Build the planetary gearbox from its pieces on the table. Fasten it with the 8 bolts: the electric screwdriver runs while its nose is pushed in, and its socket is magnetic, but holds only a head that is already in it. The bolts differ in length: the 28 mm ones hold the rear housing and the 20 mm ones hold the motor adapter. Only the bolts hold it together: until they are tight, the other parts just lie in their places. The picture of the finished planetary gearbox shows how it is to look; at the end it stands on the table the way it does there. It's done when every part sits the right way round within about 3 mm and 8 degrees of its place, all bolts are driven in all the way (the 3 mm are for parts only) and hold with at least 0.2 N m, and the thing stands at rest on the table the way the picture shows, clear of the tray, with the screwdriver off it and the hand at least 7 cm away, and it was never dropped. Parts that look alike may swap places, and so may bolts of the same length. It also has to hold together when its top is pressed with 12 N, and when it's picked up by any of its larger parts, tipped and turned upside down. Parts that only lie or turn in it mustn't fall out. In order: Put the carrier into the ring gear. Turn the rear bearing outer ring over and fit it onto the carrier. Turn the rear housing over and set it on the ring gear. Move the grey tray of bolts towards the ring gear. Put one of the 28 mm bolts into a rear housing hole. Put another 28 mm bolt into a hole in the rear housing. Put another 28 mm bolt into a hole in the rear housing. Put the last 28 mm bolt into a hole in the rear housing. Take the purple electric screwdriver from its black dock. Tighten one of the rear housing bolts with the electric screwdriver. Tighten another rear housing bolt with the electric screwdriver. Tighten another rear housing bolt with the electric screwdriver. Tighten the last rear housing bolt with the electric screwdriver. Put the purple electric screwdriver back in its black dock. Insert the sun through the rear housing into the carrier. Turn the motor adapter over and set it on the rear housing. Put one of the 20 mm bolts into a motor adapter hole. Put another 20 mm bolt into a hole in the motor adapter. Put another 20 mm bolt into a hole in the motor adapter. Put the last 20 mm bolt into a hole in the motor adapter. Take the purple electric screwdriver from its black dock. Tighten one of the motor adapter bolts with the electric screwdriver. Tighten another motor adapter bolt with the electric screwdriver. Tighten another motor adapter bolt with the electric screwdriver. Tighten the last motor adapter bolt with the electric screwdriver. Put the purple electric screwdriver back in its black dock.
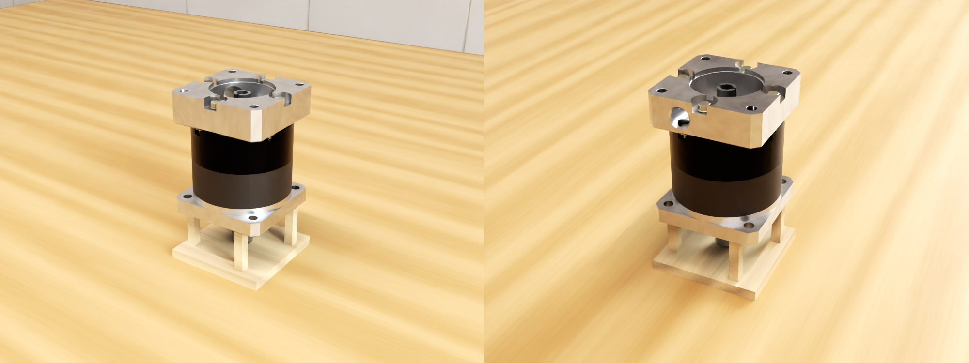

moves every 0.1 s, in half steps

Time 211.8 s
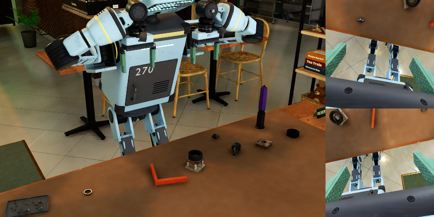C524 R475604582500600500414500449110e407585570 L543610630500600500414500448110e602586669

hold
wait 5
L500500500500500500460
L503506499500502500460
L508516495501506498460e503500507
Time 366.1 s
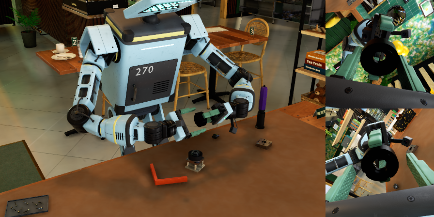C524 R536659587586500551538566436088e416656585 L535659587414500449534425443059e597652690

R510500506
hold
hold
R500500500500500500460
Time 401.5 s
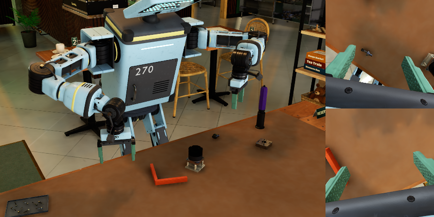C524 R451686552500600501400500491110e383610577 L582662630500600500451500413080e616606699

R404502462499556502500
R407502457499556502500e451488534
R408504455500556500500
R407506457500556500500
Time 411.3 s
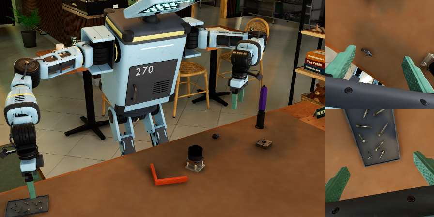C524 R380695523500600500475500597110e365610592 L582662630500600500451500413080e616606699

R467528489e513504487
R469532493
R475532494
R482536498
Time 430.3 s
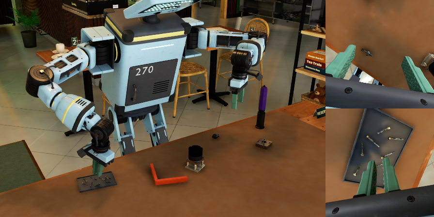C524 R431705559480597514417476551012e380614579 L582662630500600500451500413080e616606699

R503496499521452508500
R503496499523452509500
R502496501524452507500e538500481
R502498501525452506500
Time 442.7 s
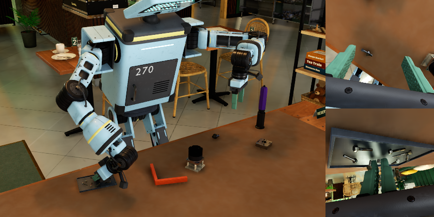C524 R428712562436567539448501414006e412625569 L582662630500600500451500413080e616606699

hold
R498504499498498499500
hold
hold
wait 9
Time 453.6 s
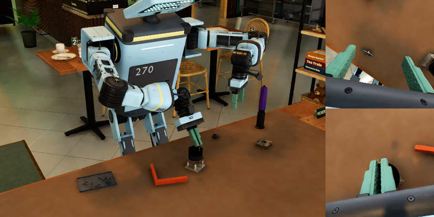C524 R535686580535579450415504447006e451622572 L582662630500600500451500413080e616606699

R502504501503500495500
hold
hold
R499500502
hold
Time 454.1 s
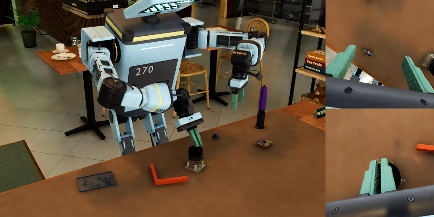C524 R535686580537579450416506447006e450623571 L582662630500600500451500413080e616606699

R498502499
hold
R500502500
R500504500
R500506500
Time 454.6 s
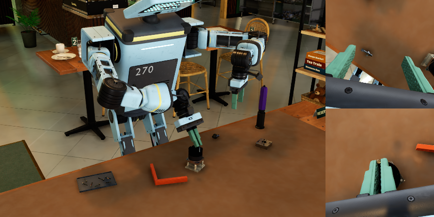C524 R535687580537579450416506447006e449623571 L582662630500600500451500413080e616606699

R500506500
R500508500
R502510501
R502510501
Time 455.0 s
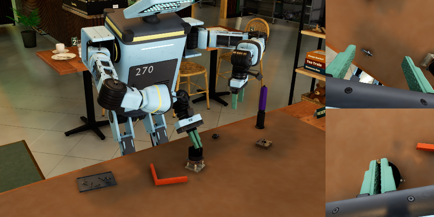C524 R535688580537579450416506447006e450624572 L582662630500600500451500413080e616606699

R500510500
hold
R500504500
hold
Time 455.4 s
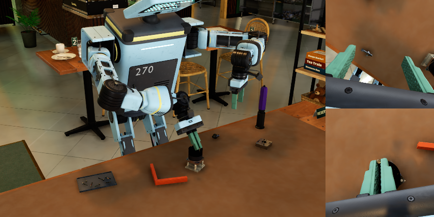C524 R535690580537579450416506447006e450625572 L582662630500600500451500413080e616606699

R500500500500500500506
hold
hold
hold
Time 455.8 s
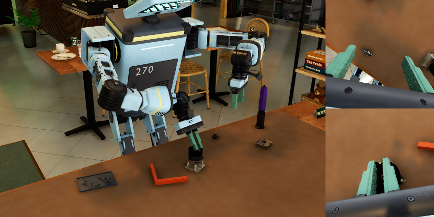C524 R535690580537579450416506447012e450625572 L582662630500600500451500413080e616606699

hold
hold
hold
hold
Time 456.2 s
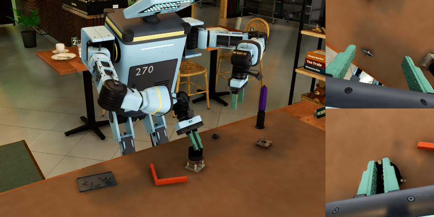C524 R535690580537579450416506447012e450625572 L582662630500600500451500413080e616606699

hold
hold
hold
hold
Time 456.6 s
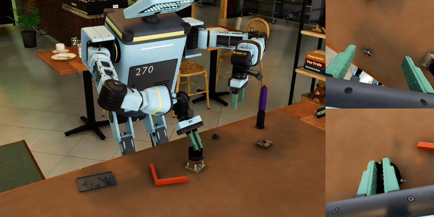C524 R535690580537579450416506447012e450625572 L582662630500600500451500413080e616606699

hold
hold
hold
hold
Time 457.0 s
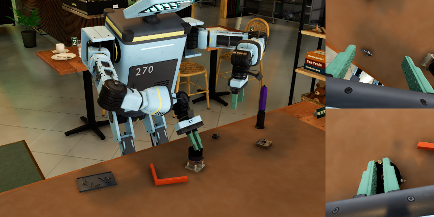C524 R535690580537579450416506447012e450625572 L582662630500600500451500413080e616606699

hold
hold
hold
hold
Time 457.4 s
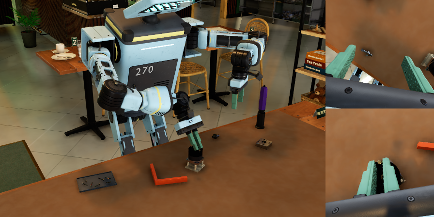C524 R535690580537579450416506447012e450625572 L582662630500600500451500413080e616606699

hold
hold
hold
hold
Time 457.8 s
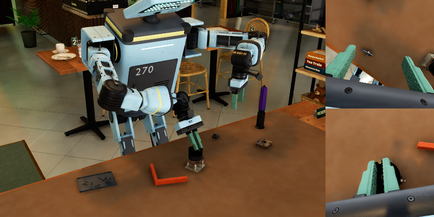C524 R535690580537579450416506447012e450625572 L582662630500600500451500413080e616606699

hold
hold
hold
hold
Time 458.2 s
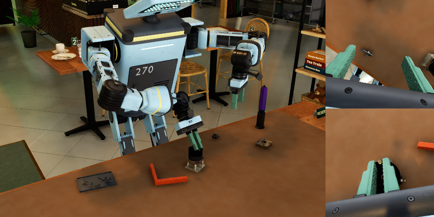C524 R535690580537579450416506447012e450625572 L582662630500600500451500413080e616606699

R500492500
R498484499500500500504e500484496
R488472497503500502500
R475462494507500507497
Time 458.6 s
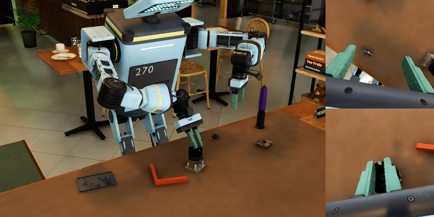C524 R534687580536579451415506447016e449623571 L582662630500600500451500413080e616606699

R459452491514500511500
R442452488519498514500
R423458484524498519500e428454480
R411466481527498521500
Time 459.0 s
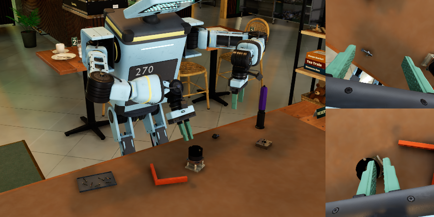C524 R522677578528588462416504447013e437614567 L582662630500600500451500413080e616606699

R404474477529500522500
R401484474530498523500e416472496
R399496473532498524500
R398506475534498525500
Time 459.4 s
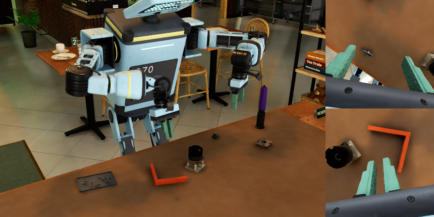C524 R504673573515597480416502446013e419608566 L582662630500600500451500413080e616606699

R397510477534498525500
R397512477532498524500
R398514475532498524500e446496512
R399516473532498524500
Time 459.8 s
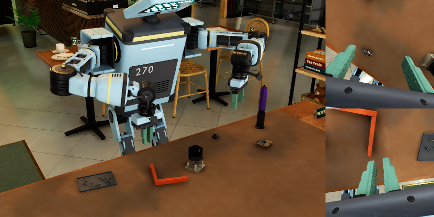C524 R479675568496600508416501445013e405608568 L582662630500600500451500413080e616606699

R401518474530498523500
R401524474530498523500
R401528474530498523500
R401534474530498523500
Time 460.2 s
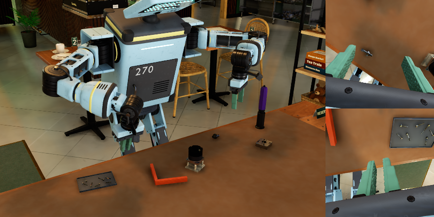C524 R457680562479593530417500444013e398610570 L582662630500600500451500413080e616606699

R404540477530498520500e496514502
R409544477528498519500
R415548478525498520500
R420556482524498519500
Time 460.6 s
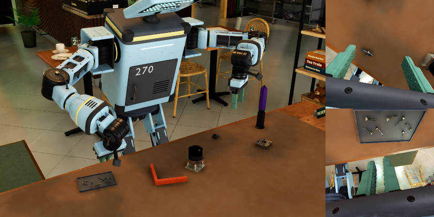C524 R439688558468582547418500443013e398615571 L582662630500600500451500413080e616606699

R427560481521498515500
R439560481518498513503
R457550486513500510500
R475540492507500507497
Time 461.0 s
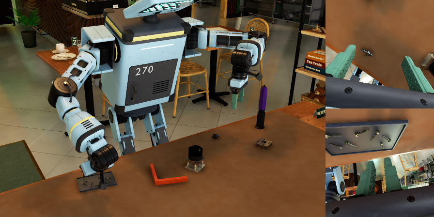C524 R425701554459570559418501442016e404623571 L582662630500600500451500413080e616606699

R488528497504498505500
R496518500
hold
hold
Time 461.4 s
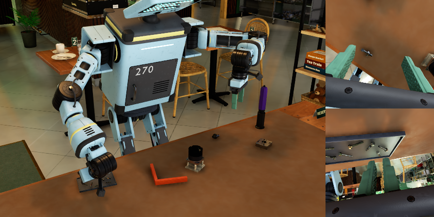C524 R422706553457567561419500442012e407627571 L582662630500600500451500413080e616606699

hold
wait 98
R500502500
R501504503
R499506506
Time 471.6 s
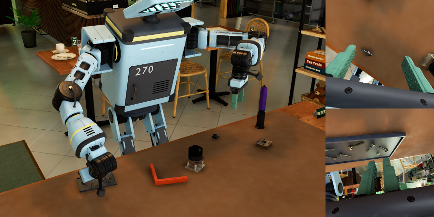C524 R422706553457567561419500442012e407627571 L582662630500600500451500413080e616606699

R495510509
R491514511
R489518514
R491520515500498500500e493500500
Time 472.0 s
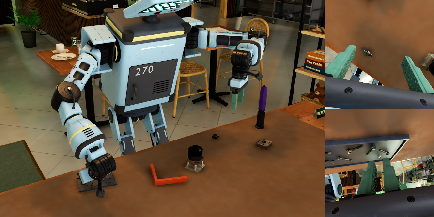C524 R421709556457567561419500442012e405628572 L582662630500600500451500413080e616606699

R494518513
R496512510
R495508509
R493510507
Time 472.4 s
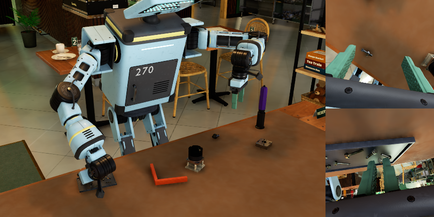C524 R420711558456567560419500441012e404628572 L582662630500600500451500413080e616606699

R494510506
hold
R497504501
R497504501498500499496
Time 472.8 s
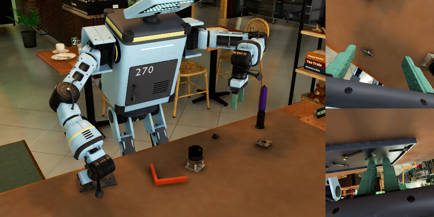C524 R419712559456567560419500441012e404628572 L582662630500600500451500413080e616606699

hold
R500504500500500500497
hold
hold
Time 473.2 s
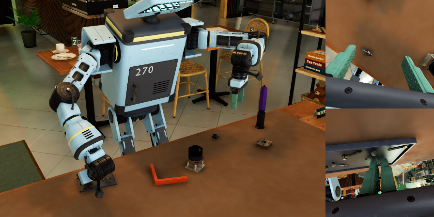C524 R419712559456567560419500441006e404628572 L582662630500600500451500413080e616606699

hold
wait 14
R498502499
R498494499
R503484502499500497500
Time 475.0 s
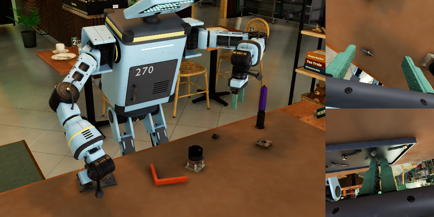C524 R419712559456567560419500441006e403628572 L582662630500600500451500413080e616606699

R517470503500498493500
R534464506502494485500
R555466510506490475500
R571472518506486466500
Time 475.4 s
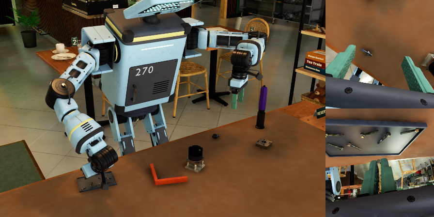C524 R426705560461570559422510438006e400624572 L582662630500600500451500413080e616606699

R587476523506484459500e499486497
R595476528507482455500
R601476531505480454500
R601480531503478453500
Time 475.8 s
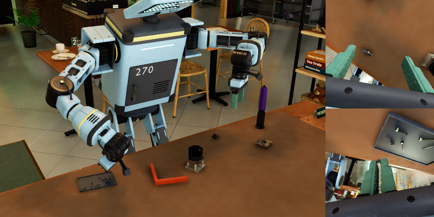C524 R446700566477578558439535429006e401622571 L582662630500600500451500413080e616606699

R603480528500478453500
R604480526499478455500e520500494
R602478525498478454500
R601478522495476455500
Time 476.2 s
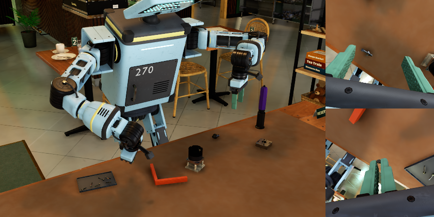C524 R468695571495583555467551420006e404622570 L582662630500600500451500413080e616606699

R599480523492476455500
R598480524489476456500e525504497
R598478524489476456500
R598474524487476457500
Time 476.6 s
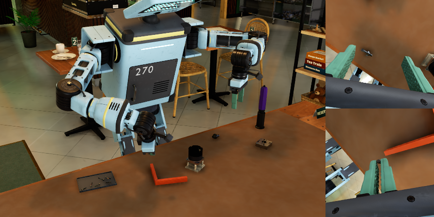C524 R490690576514586550500550413006e410624569 L582661630500600500451500413080e616606699

R597476526486476458500
R598476524483476459500e535506496
R599480526480476460500
R600480524477478460500
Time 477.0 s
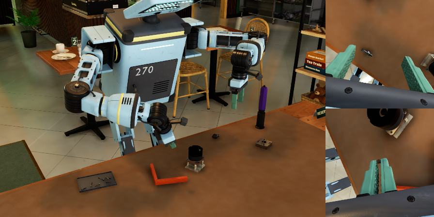C524 R511685582531585543530534411006e418626569 L582662630500600500451500413080e616606699

R598478527477478460500
R590480525478478463500e544506501
R580490518479482469500
R564502511481486477500
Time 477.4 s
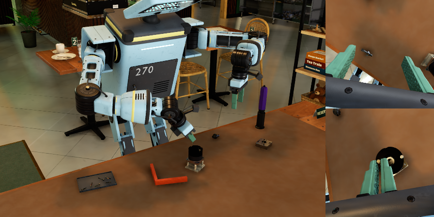C524 R531681587547581535550509414006e428628569 L582662630500600500451500413080e616606699

R541512509488492485500
R521516504494496491500
R507516500
R501512498
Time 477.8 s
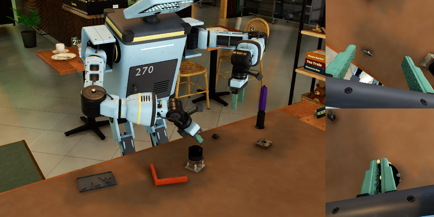C524 R537684588551579533554500416006e432631570 L582662630500600500451500413080e616606699

hold
hold
hold
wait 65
R500502500
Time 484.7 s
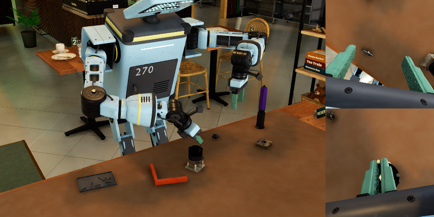C524 R537685588551579533554500416006e432631570 L582662630500600500451500413080e616606699

hold
R500504500501500498500
R500504500
R498504499
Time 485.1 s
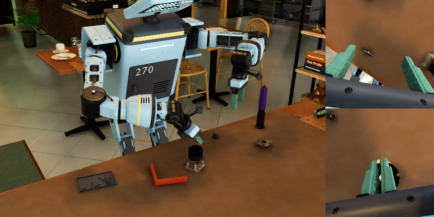C524 R537686588552579533554500416006e432632571 L582662630500600500451500413080e616606699

R500504500
hold
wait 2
R499502502
hold
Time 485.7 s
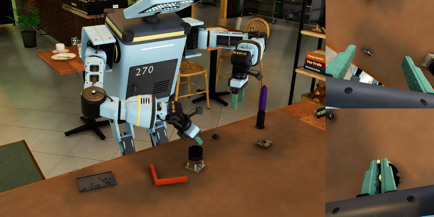C524 R537686588552579533554500416006e432632571 L582662630500600500451500413080e616606699

R500502500
R501502498
R500504500
R500506500
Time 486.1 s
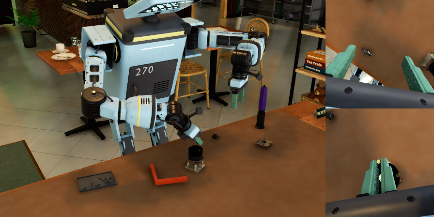C524 R537687588552579533554500416006e432633571 L582662630500600500451500413080e616606699

R498506499
R498508499
R498510499
R498510499
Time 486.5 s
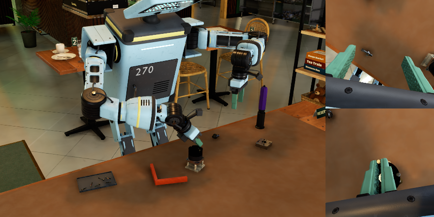C524 R537689588552579533554500416006e432634571 L582662630500600500451500413080e616606699

R500508500
R498506499
R498504499
R498504499
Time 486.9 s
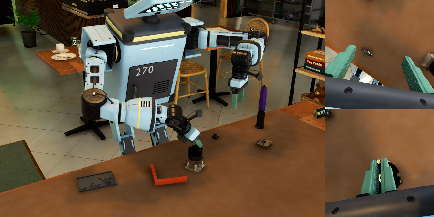C524 R537690588552579533554500416006e432634571 L582662630500600500451500413080e616606699

R498502499499500502506
hold
hold
hold
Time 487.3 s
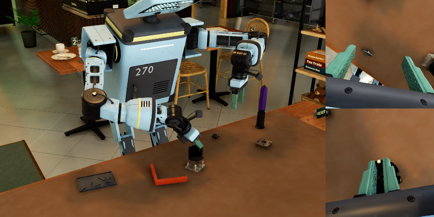C524 R536690588552579533554500416012e432634571 L582662630500600500451500413080e616606699

hold
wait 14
R500498500
R500490500
R496480500502500501500
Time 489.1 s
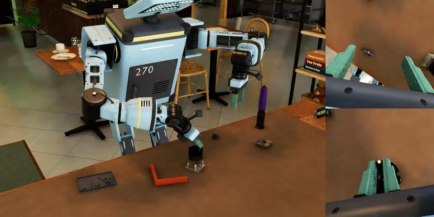C524 R536689588552579533554500416012e432634571 L582662630500600500451500413080e616606699

R486468496504502505500
R474458493507506511500
R458448488509510520500e479456485
R442446483511514528500
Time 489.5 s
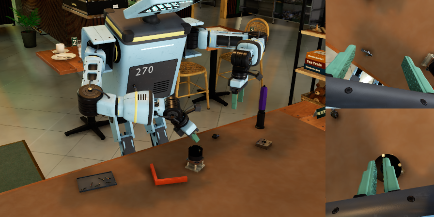C524 R531681587546582535550508414012e428628569 L582662630500600500451500413080e616606699

R426450476514516534500
R416462472517520541500
R411480474516522543500
R406496473515522544500e470468496
